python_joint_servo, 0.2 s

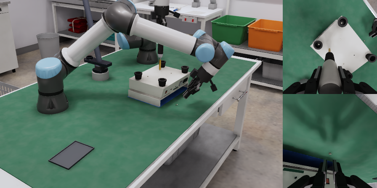R joints 25 50 58 73 93 -4, 590 -32 68, -50 -28 -82, 50 -87 0, 12. L joints 31 -9 105 97 90 76, 359 85 301, 1 -1 -100, 71 -70 1, 34. Camera 1165 -1284 704, -51 75 -43, 83 56 1
right.servo_j([0.443, 0.865, 1.010, 1.280, 1.616, -0.065])
right.gripper.move(0.012)
left.servo_j([0.542, -0.153, 1.835, 1.697, 1.576, 1.331])
left.gripper.move(0.034)

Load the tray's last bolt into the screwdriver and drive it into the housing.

left.servo_j([0.542, -0.152, 1.847, 1.711, 1.576, 1.331])
left.gripper.move(0.025)
